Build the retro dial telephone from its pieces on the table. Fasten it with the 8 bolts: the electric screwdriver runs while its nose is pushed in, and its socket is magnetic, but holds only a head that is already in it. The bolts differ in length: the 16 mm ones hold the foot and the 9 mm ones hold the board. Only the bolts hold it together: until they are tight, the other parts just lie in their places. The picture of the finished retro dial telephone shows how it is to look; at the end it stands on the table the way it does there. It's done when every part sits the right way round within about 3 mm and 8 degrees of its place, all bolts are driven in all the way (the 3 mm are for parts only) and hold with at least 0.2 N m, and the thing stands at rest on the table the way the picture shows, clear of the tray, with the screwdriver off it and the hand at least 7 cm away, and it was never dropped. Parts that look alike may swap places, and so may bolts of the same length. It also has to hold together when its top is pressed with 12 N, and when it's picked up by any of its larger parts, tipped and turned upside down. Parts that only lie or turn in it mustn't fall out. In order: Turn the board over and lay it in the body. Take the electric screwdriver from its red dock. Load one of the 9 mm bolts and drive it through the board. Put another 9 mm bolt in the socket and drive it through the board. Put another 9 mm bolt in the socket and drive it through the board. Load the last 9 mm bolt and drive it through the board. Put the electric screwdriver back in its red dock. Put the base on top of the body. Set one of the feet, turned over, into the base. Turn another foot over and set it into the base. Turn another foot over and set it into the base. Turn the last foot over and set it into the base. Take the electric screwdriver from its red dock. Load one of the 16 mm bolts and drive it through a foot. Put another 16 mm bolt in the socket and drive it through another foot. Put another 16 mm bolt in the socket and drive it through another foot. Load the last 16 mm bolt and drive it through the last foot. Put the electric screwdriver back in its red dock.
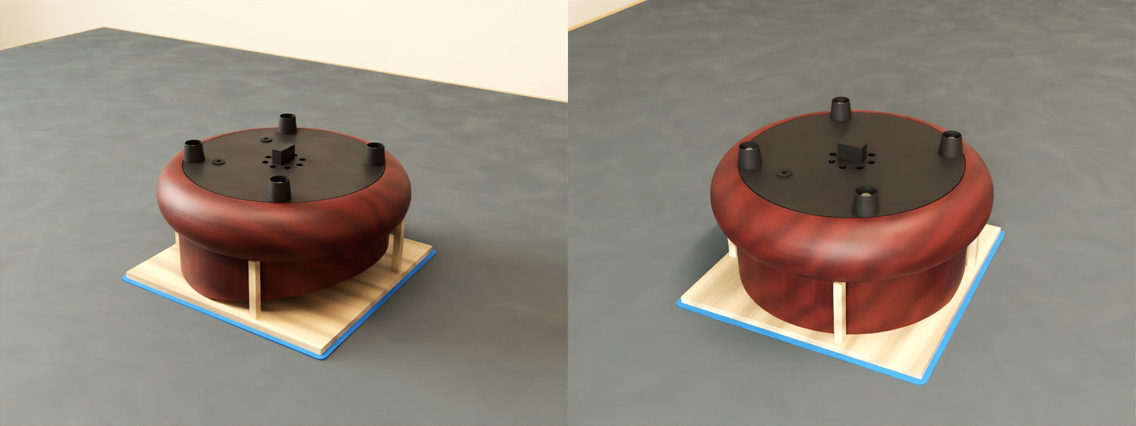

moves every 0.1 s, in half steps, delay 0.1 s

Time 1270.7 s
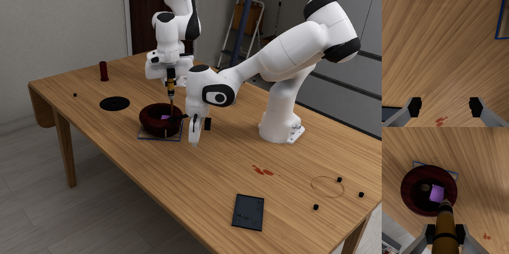C532 R483662590507600503598493520030e481553692 L511689529500600499514501599070e612577520

R492504499503502498500
R489504498502502496500
R489504498502500496500
R490504497503500498500
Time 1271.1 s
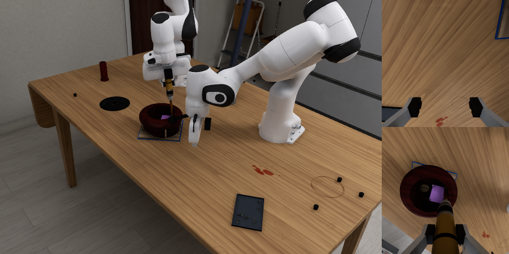C532 R482662590511599505597488519030e480553691 L511689529500600499514501599070e612577520

R489504496503500498500
R488504497
R488504497502500499500
R490502497
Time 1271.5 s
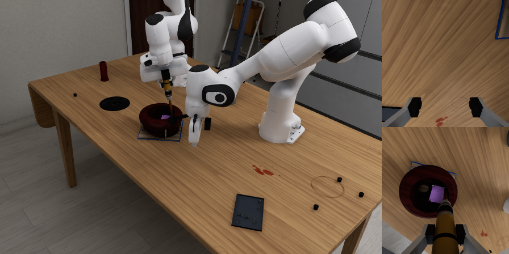C532 R480662589515599507597483519030e479554689 L511689529500600499514501599070e612577520

hold
R496502501499500506500
hold
hold
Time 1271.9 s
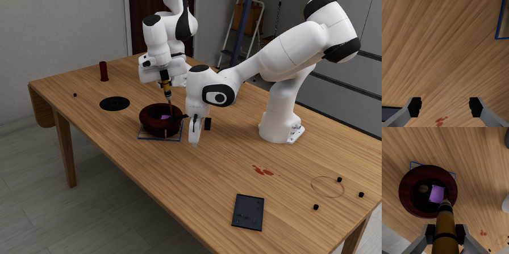C532 R479662589517598508596482519030e478554689 L511689529500600499514501599070e612577520

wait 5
R494500499
hold
hold
R494498499
hold
hold
R494496499
hold
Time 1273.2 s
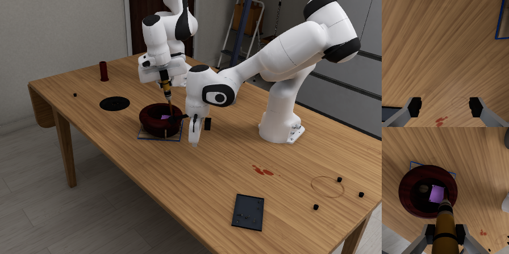C532 R479662589518598508596481519030e478554689 L511689529500600499514501599070e612577520

hold
R494494499
hold
hold
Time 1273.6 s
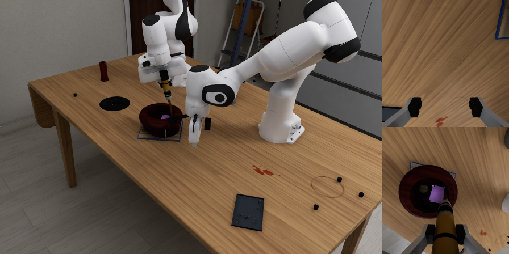C532 R479662589517598508596481519030e478554689 L511689529500600499514501599070e612577520

hold
R493492498
hold
hold
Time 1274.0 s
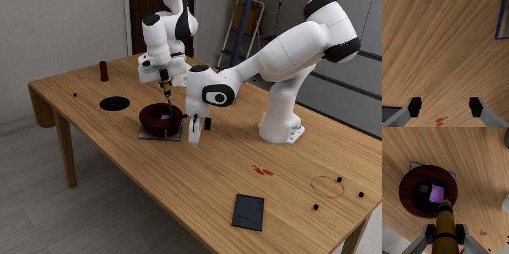C532 R479662589517598508596481519030e478554689 L511689529500600499514501599070e612577520

hold
R500496500
hold
hold
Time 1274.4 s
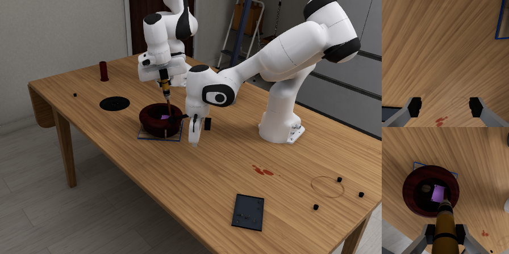C532 R478661588515599507597484519030e478554689 L511689529500600499514501599070e612577520

hold
R500498500
R500496500
hold
R499494498
R500494500
